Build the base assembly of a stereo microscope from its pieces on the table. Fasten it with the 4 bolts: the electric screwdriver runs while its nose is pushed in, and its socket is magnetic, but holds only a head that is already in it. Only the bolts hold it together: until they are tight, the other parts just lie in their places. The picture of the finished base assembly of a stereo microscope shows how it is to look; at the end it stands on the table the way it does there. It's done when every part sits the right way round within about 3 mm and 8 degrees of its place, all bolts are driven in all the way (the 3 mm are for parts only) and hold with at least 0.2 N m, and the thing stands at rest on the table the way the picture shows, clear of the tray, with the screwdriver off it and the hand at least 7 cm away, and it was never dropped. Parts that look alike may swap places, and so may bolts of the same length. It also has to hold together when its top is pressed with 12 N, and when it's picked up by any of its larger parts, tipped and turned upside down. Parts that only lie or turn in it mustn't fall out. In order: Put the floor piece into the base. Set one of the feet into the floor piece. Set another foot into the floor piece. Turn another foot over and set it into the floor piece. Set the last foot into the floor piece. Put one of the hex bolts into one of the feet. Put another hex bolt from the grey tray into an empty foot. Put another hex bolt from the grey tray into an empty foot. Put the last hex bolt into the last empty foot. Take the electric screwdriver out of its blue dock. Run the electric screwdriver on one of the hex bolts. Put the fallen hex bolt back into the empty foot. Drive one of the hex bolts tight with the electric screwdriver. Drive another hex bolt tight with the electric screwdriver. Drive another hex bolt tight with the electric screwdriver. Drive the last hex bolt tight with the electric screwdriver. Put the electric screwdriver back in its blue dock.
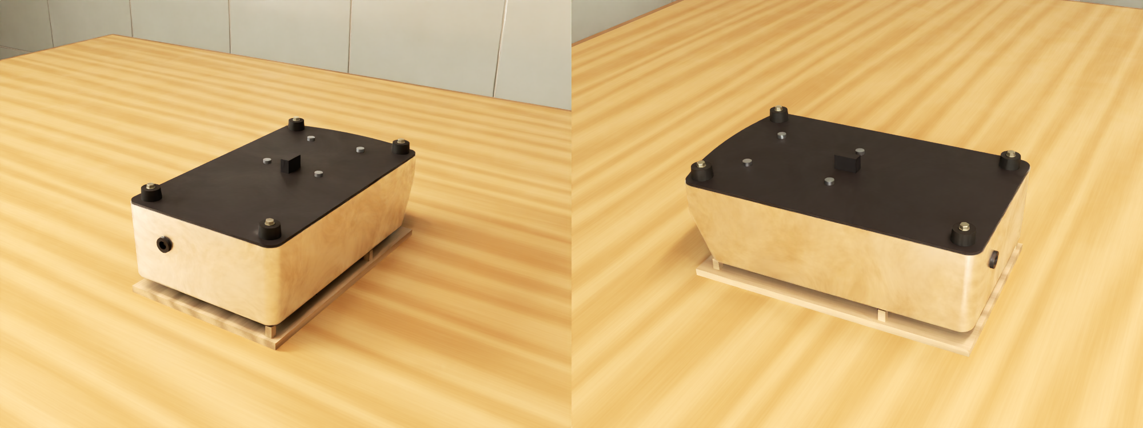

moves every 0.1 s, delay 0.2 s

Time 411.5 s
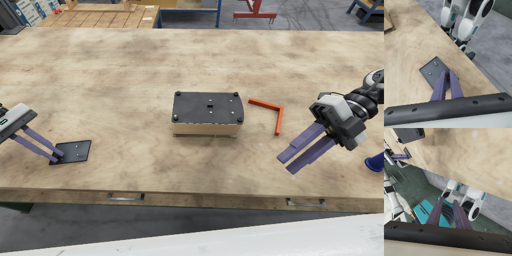C554 R557597293427550453568562461031e634536259 L396625313556578471454501411012e376547262 E495555

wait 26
L499500500
L499500501500500500488
hold
hold
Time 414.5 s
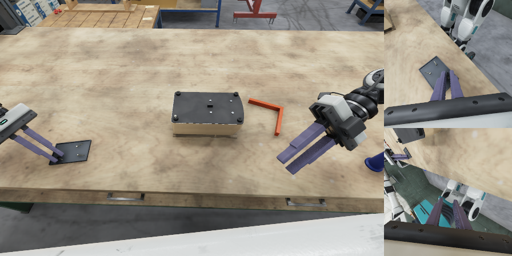C554 R557597293427550453568562461031e634536259 L395625313556578471454501411012e376548262 E495555

hold
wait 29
L500499500
L500492500
L501483501501501500500
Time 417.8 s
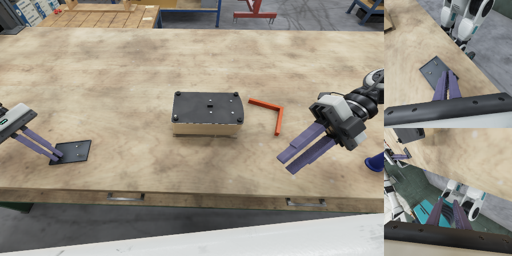C554 R557597293427550453568562461031e634536259 L395625313556578471454501411006e376548263 E495555

L505477503503503499500
L511475506506506497500
L522478512513511495500
L531482518519515494500
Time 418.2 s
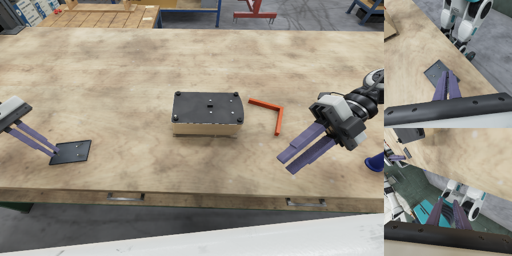C554 R557597293427550453568562461031e634536259 L397618314556578472451504413006e374545261 E495555

L538487522523518493500
L541489524525520493500
L543490525526521494500
L543490525527521495500
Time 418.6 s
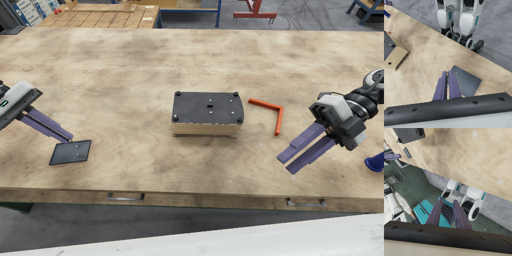C554 R557597293427550453568562461031e634536259 L411610322557580482433533433006e373543259 E495555

L543490524527521496500
L543490524527521496500
L542490525527521498500
L542489525527521499500e508500513
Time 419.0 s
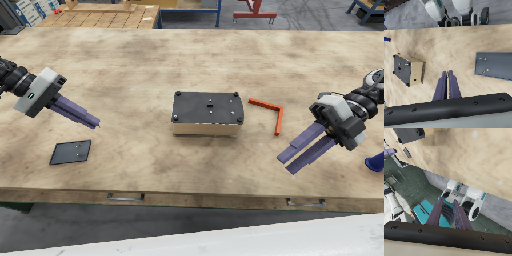C554 R557597293427550453568562461031e634536259 L431605332559581496421557477006e374544261 E495555

L542489524527521500500
L542489524527521501500
L542489524527521502500
L542489524527520503500
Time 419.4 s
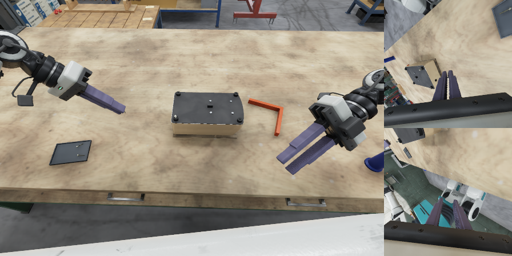C554 R557597293427550453568562461031e634536260 L450601343560579509422556527006e378545267 E495555

L542489524527520504500
L542490524527520504500
L538492523525518505500
L533495520523515505500
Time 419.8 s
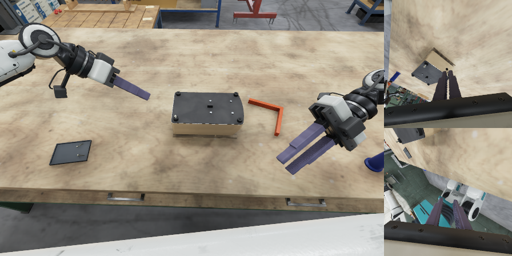C554 R557597293427550453568562461031e634536260 L468596353561576522435532569006e384546274 E495555

L526502515518511504500
L517510510512508503500
L508512506506504501500
L503510502
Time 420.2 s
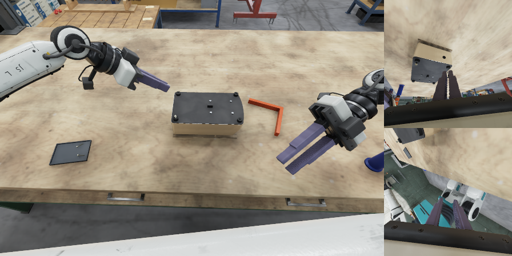C554 R557597293427550453568562461031e634536260 L482595360562572532451504587006e392549281 E495555

L500507500
hold
hold
L499501500
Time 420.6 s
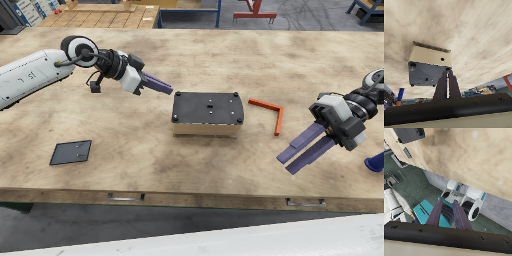C554 R557597293427550453568562461031e634536260 L483599361562571533453501588006e393551282 E495555

hold
hold
hold
hold
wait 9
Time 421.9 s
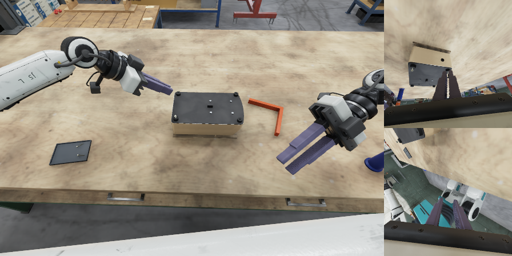C554 R557597293427550453568562461031e634536259 L483600361562571533453501588006e393551281 E495555

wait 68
L506500502
L512501505
L513502506500500501500
L510503505
L506503503
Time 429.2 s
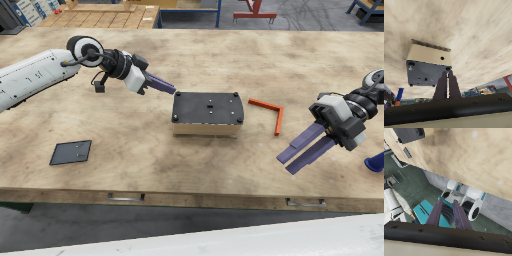C554 R557597293427550453568562461031e634536260 L486600363562571533453501588006e395551283 E495555

L502503502
hold
L500501500
hold
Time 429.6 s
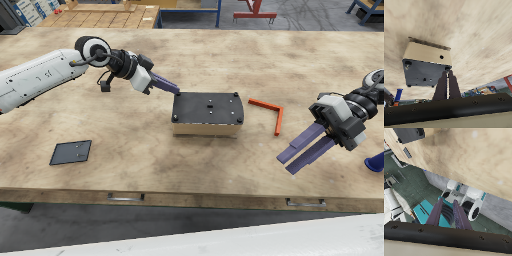C554 R557597293427550453568562461031e634536259 L489601364562571533453501588006e398552285 E495555

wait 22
L500501500
L500502500
L500503500
hold
L500502500
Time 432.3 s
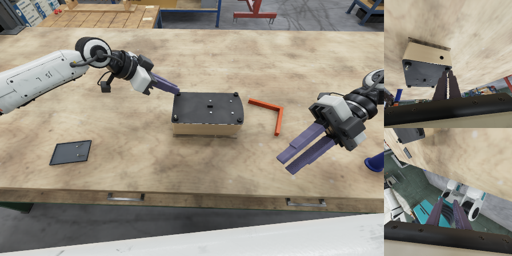C554 R557597293427550453568562461031e634536259 L489602364562571533453501588006e398552285 E495555

hold
L500501500
L500501500
hold
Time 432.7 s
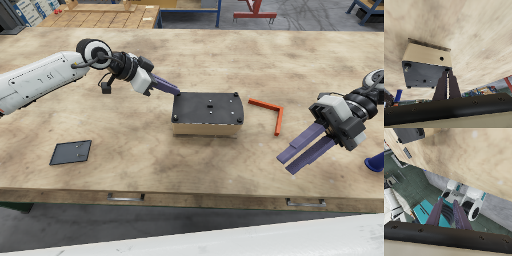C554 R557597293427550453568562461031e634536259 L489603364562571533453501588006e398553285 E495555

L500501500
L500502500
L500502500
L500502500
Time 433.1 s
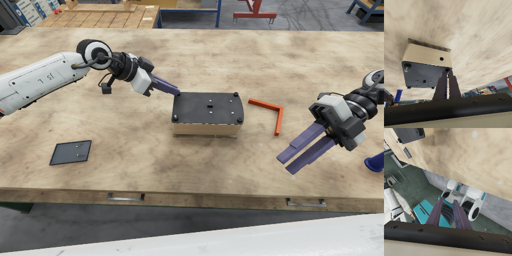C554 R557597293427550453568562461031e634536259 L489603364562571533453501588006e398553285 E495555

L500502500
hold
L500501500
L500502500
